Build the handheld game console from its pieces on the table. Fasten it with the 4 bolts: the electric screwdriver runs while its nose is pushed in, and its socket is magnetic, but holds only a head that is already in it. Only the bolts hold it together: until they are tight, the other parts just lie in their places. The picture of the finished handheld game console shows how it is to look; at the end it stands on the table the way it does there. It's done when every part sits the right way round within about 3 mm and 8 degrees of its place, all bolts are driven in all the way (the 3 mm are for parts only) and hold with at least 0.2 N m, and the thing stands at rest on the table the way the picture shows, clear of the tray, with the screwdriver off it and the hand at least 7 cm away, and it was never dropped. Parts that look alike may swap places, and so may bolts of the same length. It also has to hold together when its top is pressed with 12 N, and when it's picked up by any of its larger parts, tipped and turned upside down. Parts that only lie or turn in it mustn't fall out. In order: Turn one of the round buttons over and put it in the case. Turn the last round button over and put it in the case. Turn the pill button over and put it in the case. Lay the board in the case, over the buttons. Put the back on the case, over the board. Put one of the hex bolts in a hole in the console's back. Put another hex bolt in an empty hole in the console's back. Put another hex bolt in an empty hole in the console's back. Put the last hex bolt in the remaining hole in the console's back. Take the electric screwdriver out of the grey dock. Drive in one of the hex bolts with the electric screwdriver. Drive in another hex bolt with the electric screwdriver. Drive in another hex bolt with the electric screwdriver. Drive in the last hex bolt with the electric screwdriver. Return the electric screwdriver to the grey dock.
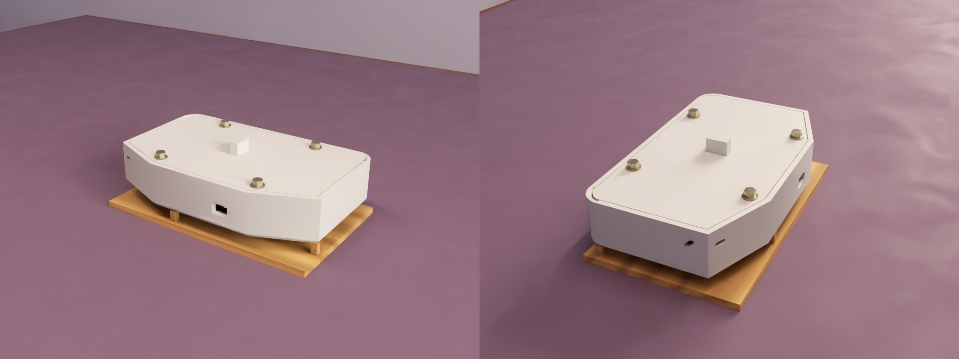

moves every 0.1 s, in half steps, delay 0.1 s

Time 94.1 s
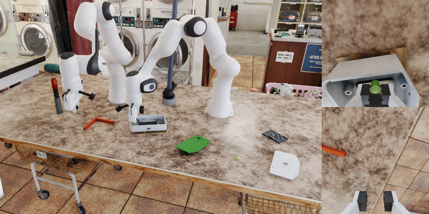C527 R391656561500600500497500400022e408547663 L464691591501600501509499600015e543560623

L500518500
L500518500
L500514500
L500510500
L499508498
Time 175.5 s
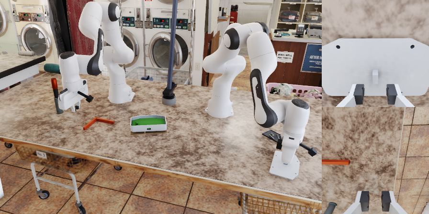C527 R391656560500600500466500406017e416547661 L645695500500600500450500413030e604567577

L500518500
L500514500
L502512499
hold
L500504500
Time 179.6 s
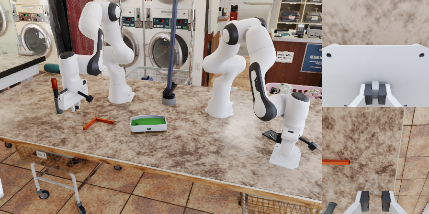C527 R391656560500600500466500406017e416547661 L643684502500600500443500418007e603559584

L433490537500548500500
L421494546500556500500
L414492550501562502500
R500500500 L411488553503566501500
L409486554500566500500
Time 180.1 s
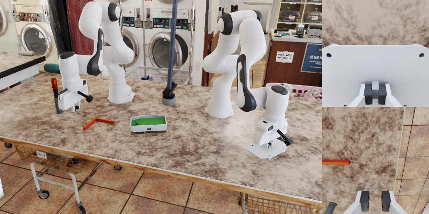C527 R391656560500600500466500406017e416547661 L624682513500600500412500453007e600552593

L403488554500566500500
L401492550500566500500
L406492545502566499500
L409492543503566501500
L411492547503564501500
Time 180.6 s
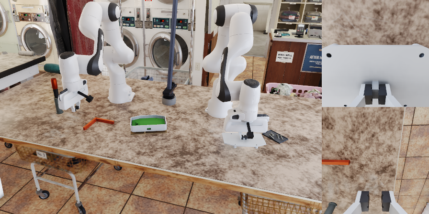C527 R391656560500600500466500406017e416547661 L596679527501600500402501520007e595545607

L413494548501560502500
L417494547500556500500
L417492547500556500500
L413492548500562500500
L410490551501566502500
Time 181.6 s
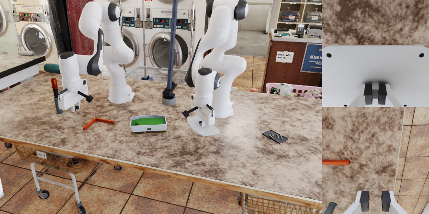C527 R391656560500600500466500406017e416547661 L549674554500600499482501598007e588540625

L420492548502556499500
L416492545500560500500
L413490546501562502500
L408488550501564502500
L406488551500566500500
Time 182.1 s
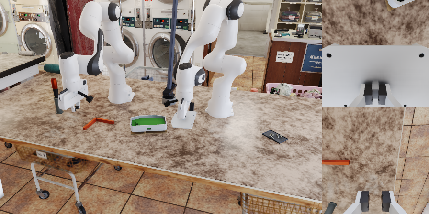C527 R391656560500600500466500406017e416547661 L526671567500600500538500593007e584540627

L409492550500568500500
L411494547501566502500
L409494548501566502500
L408492550501566502500
L408492550501564502500
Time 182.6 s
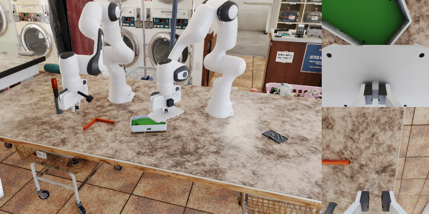C527 R391656560500600500466500406017e416547661 L502670581500600500585500552007e577542625

L415492548500558500500
L426496542500552500500
L441508532501542502500
L459530523501528502500
L478546514501516502500
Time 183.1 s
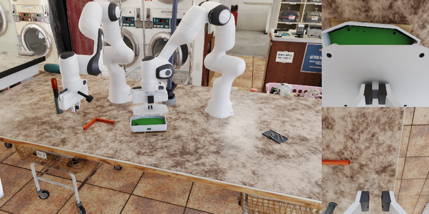C527 R391656560500600500466500406017e416547661 L485670590500600499599500512007e570544621

L492552507
L500548500500502500500
L500538500500500500500
L500522500
hold
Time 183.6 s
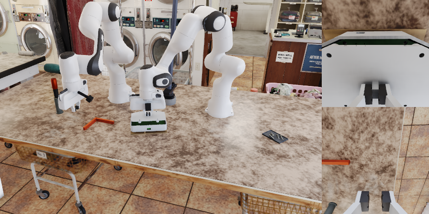C527 R391656560500600500466500406017e416547661 L482682592500600500600500507007e562550613

hold
L500500500
hold
hold
hold
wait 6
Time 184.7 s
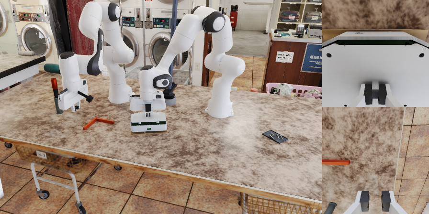C527 R391656560500600500466500406017e416547661 L483683592500600500600500507007e562550613

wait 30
L499500498503500501500
L499504498509500501500
L499508496513500500500
L499510498511500500500
L500510500
L500506500
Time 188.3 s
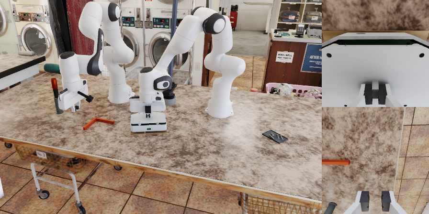C527 R391656560500600500466500406017e416547661 L482684591500600507600500507007e562552609

L500504500
L500504500497500499500
L501506502497500497500
L499502504497500497500
L499502504
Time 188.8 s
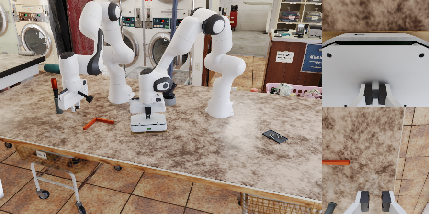C527 R391656560500600500466500406017e416547661 L482686591501600506600499507007e560553610

L500502500499502498500
L502506499
L499504498
hold
L499500496
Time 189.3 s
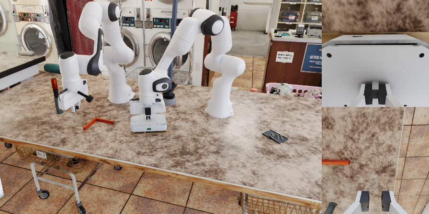C527 R391656560500600500466500406017e416547661 L483687592502600505600498506007e560553609

L499502496498498501500
L499502496496498501500
L499502498494500502500
L497502499494500502500
L497502499495500504500
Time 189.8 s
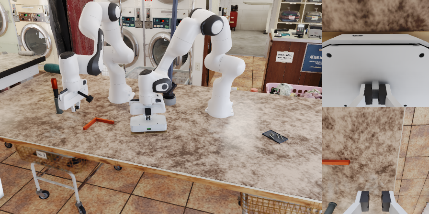C527 R391656560500600500466500406017e416547661 L482688591501600503600498507007e559553610

L497502499
hold
L500502500
L500504500
hold
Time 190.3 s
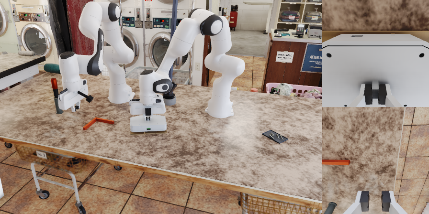C527 R391656560500600500466500406017e416547661 L482689591500600500600500507007e558554610

L500502500500500500500
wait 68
L500502500500500500514
L500502500500500500513
hold
hold
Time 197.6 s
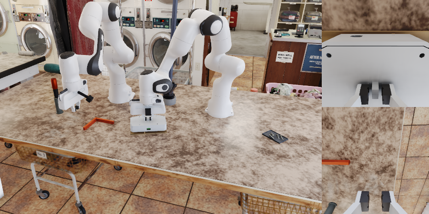C527 R391656560500600500466500406017e416547661 L482689591500600500600500507021e558554610

L498494501
L498484501
L498470501
L500460500
L507454491500498500489
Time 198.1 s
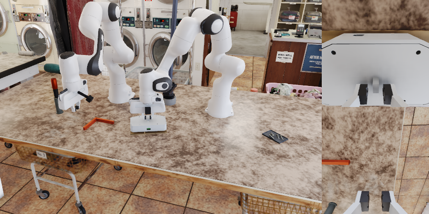C527 R391656560500600500466500406017e416547661 L482685591500600500600500507020e561551612

L520452474500494500500
L538456452500486500500
L558468437502480499500
L570480428502478499500
L574484422500476500500
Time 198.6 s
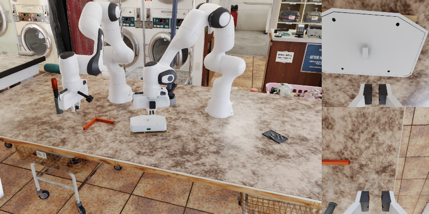C527 R391656560500600500466500406017e416547661 L490674582499600500599501516009e570546617

L574486422499476498500
L577488424499476498500
L578490427499476498500
L582486428500476500500
L586486433500476500500
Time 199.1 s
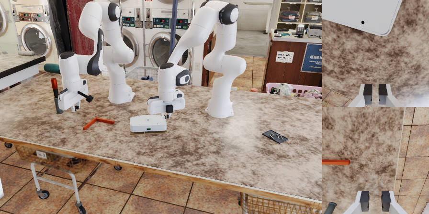C527 R391656560500600500466500406017e416547661 L512671560500600500592500539009e579543618

L588486437499474498500
L592490442499474498500
L596490446499474498500
L596490455500476500500
L595490462500476500500
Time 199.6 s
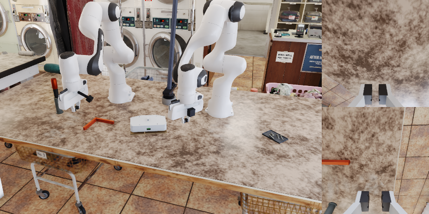C527 R391656560500600500466500406017e416547661 L536668545500600500580500560009e586541620

L598494465499474498500
L601498468499474498500
L604498471500474500500
L605496479500474500500
L608496487499474498500
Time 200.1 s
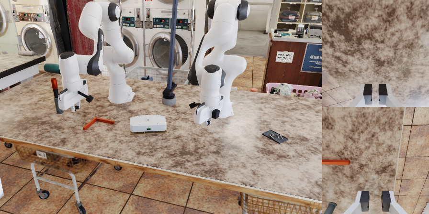C527 R391656560500600500466500406017e416547661 L563666536499600500564500577009e591540621

L610496492499474498500
L612498498499472498500
L610498505499472498500
L608498510500474500500
L605496515500474500500
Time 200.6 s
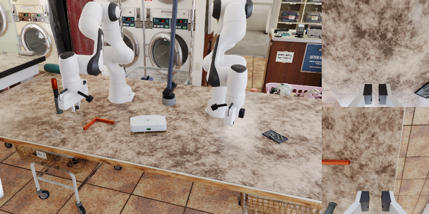C527 R391656560500600500466500406017e416547661 L590665535500600500545500589009e596539624

L607498519499472498500
L606502522499472498500
L603508527502472499500
L600510536502472499500
L597508544499472498500
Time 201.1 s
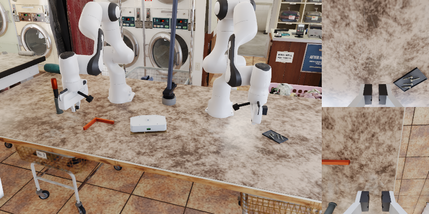C527 R391656560500600500466500406017e416547661 L621666541500600500519500598009e602539628

L593506552499472498500
L591504557499472498500
L590506561500470500500
L582510558502472499500
L570522551502476499500
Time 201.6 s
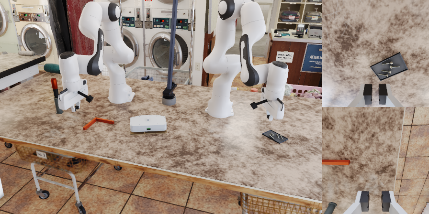C527 R391656560500600500466500406017e416547661 L645668556500600499492501600009e606539632

L553534540501482497500
L534548528499490498500
L514550516499496498500
L503542508
L499526503502500499500
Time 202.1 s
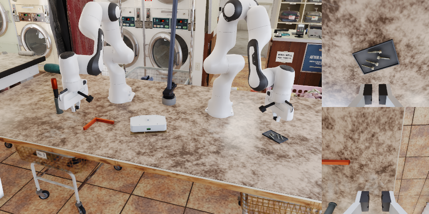C527 R391656560500600500466500406017e416547661 L655677564500600499481501598009e609540625

hold
hold
R500500500
hold
hold
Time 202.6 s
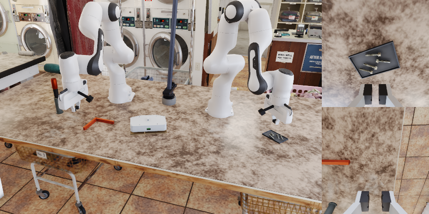C527 R391656560500600500466500406017e416547661 L655680564500600500481500598009e610541621

hold
L500500500
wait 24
L500500500500498500500
L500500500504490501500
L502500499510480498500
L504500499516468498500
L504498501523456498500
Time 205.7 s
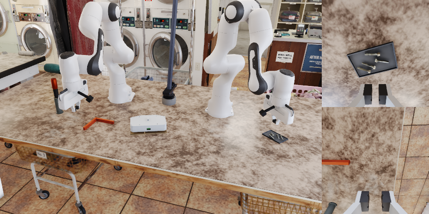C527 R391656560500600500466500406017e416547661 L655680564500600507467494594009e610541620

L503498501528448494500
L503498501531444491500
L502498499531444487500
L504496499533444484500
L504498499531444480500
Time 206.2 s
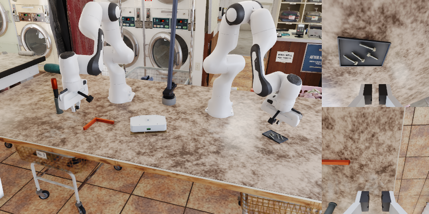C527 R391656560500600500466500406017e416547661 L656680564499594534424477561009e610544612

L504500501532446478500
L502498499533448473500
L501498497532450471500
L503506497532454470500
L502520499530458470500
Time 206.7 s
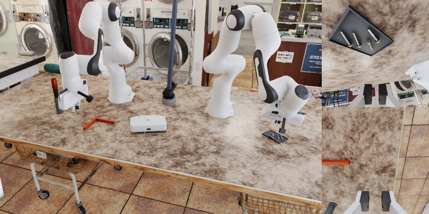C527 R391656560500600500466500406017e416547661 L657679564498582557402487516009e609548602

L501538502522472477500
L501552502512486487500
L503550501505494496500
L503536501
L502518499
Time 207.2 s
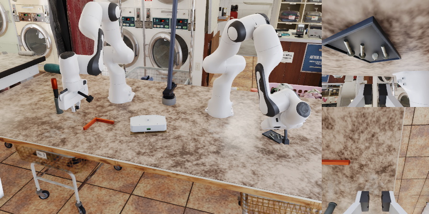C527 R391656560500600500466500406017e416547661 L658690564497574567400500495009e609558587

hold
hold
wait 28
L501502502
L500510513
L498520529
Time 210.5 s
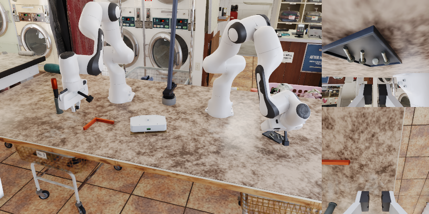C527 R391656560500600500466500406017e416547661 L658692564497574567400500496009e610559586

L495526534500502500500
L495526527
L495522517
L499520509
L499518504
